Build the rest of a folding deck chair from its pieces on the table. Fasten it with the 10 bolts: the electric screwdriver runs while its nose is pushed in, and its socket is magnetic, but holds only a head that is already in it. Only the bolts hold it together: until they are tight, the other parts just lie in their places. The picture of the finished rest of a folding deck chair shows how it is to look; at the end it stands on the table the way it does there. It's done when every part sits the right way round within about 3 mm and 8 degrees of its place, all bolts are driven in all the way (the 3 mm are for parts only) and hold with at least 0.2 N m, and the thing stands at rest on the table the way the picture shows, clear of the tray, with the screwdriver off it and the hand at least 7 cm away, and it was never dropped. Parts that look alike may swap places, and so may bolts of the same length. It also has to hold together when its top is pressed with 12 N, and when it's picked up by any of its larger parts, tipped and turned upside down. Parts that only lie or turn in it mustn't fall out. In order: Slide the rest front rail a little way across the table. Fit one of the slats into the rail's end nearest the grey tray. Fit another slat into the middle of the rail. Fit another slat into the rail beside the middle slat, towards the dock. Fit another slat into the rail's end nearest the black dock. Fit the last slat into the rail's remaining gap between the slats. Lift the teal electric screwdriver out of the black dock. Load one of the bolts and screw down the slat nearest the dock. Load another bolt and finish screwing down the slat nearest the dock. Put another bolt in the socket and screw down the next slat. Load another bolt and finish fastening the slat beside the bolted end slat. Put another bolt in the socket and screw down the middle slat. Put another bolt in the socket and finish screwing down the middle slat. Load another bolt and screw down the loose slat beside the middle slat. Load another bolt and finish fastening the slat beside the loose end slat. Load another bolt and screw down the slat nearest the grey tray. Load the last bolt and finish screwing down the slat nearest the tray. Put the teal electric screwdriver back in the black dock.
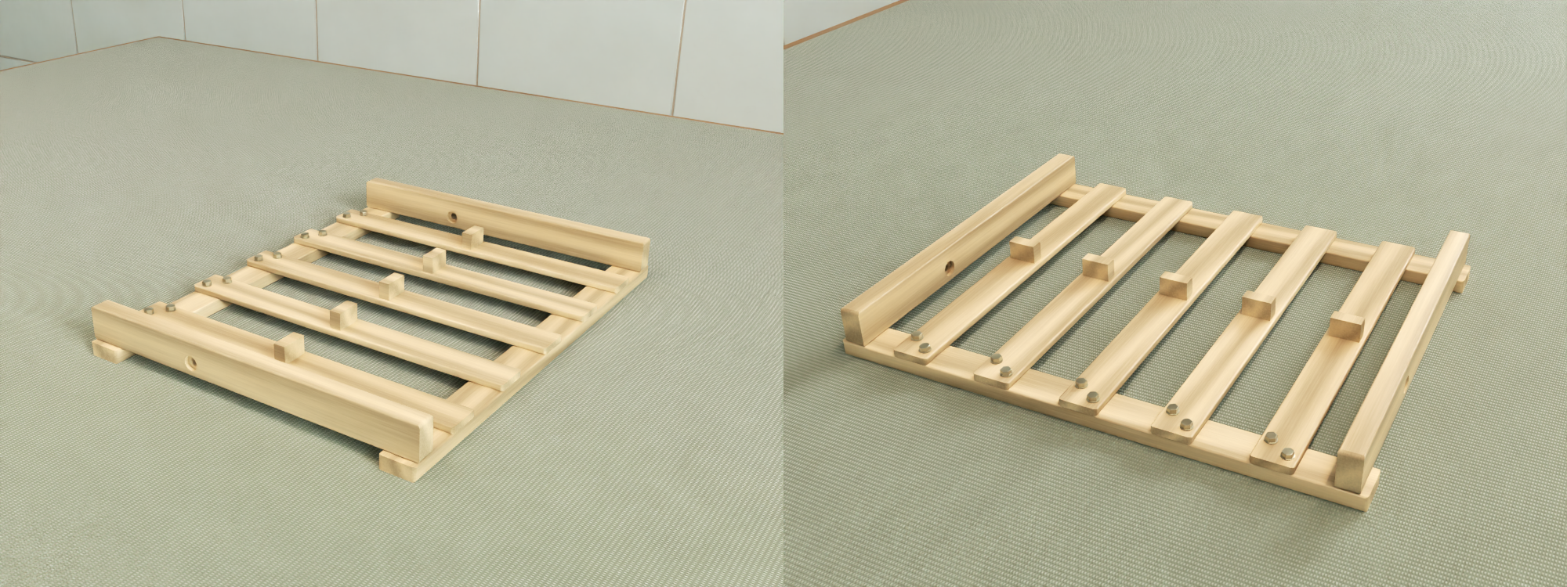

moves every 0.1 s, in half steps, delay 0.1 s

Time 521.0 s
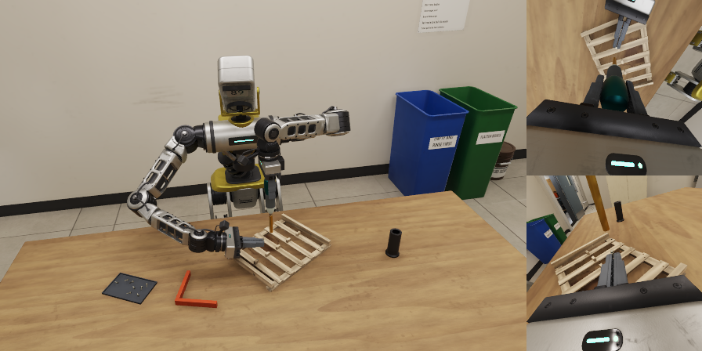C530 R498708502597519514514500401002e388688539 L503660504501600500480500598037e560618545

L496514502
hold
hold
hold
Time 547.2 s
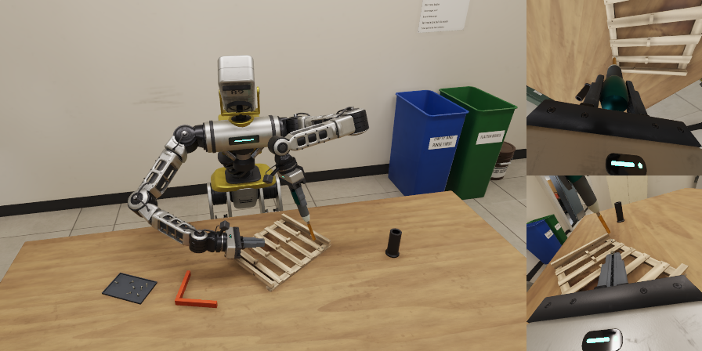C530 R498708502597518514514500401002e388688539 L530678518530594487466523591037e579622555

L459432469515526520500
L447452467513526520500
L439470464511526522500
L431484466510522518500
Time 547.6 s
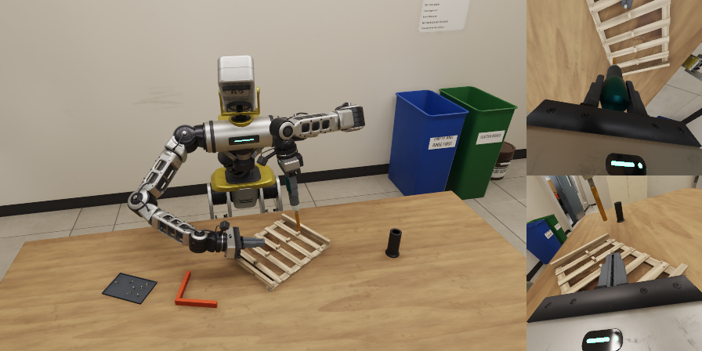C530 R498708502597518514514500401002e388688539 L522663511513599495482507598037e574618553

L425492470506516514500
L425498474502510508500
L433498480500504504500
L454506489
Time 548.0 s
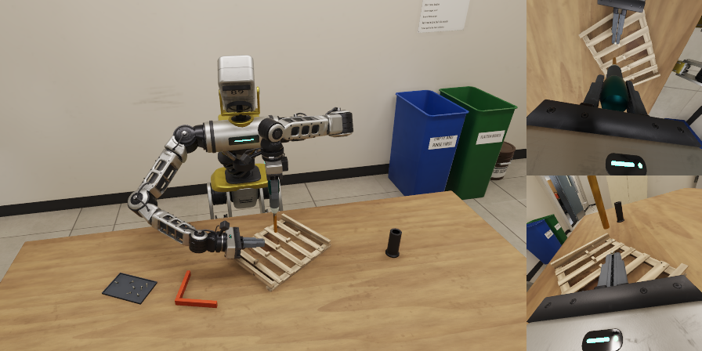C530 R498708502597518514514500401002e388688539 L506661504502600500495501600037e563620545

L480516497
L498514502
hold
hold
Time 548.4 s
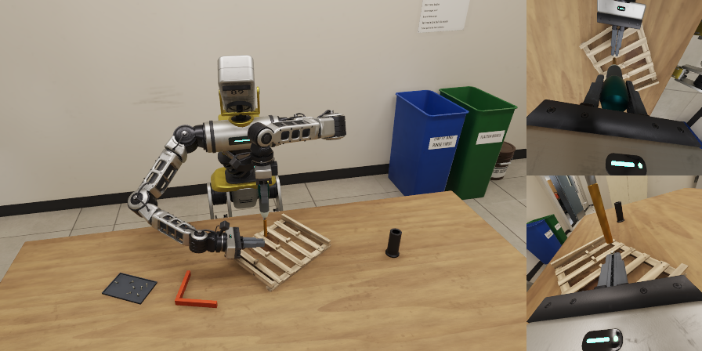C530 R498708502597518514514500401002e388688539 L500664503501600499495501600037e558621543

L500498500
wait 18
L494506500
L488512498500502500500
L488514498
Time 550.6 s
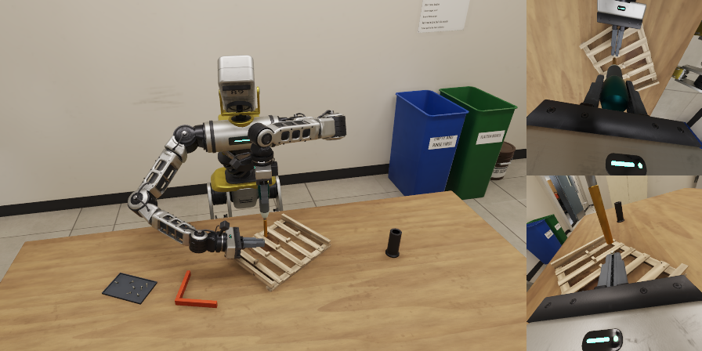C530 R498708502597518514514500401002e388688539 L500664503501600499495501600037e558621543

L494508500
L500504502
L502502500
L500502500500496500500
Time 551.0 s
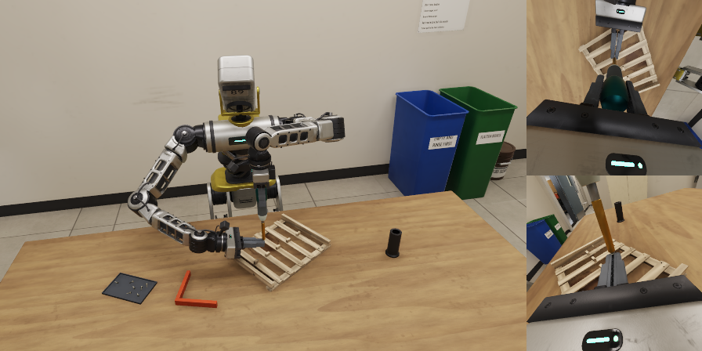C530 R498708502597518514514500401002e388688539 L498667503501600499496501600037e557622542

L500502500500488500500
L500502502500482500500
L500502502500480500500e498492504
L500500500500478500500
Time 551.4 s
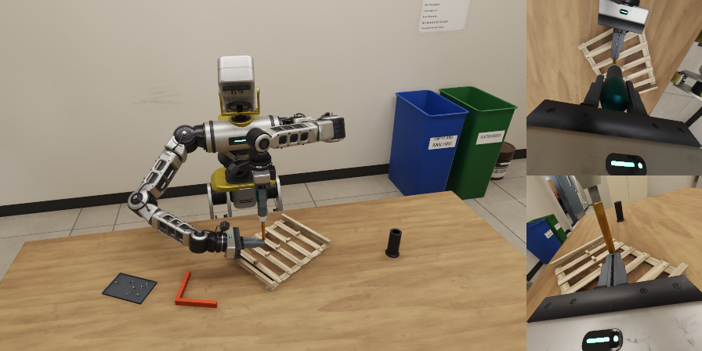C530 R498708502597518514514500401002e388688539 L498667503501600499488501599037e557622542

L500500500502478500500
L500498500502478500500
L498500502500478500500
L498498502500486500500
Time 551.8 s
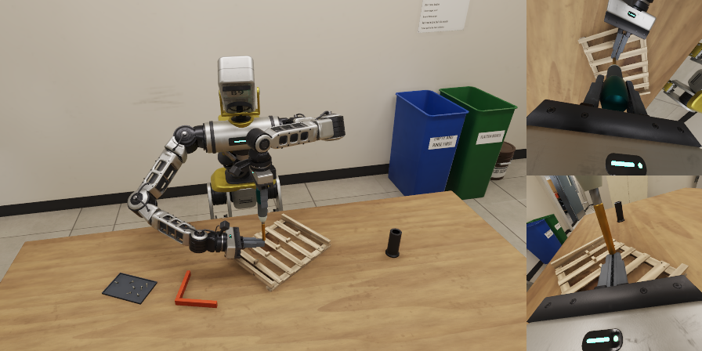C530 R498708502597518514514500401002e388688538 L498668502501600500472500596037e557621543

L500498500
hold
hold
hold
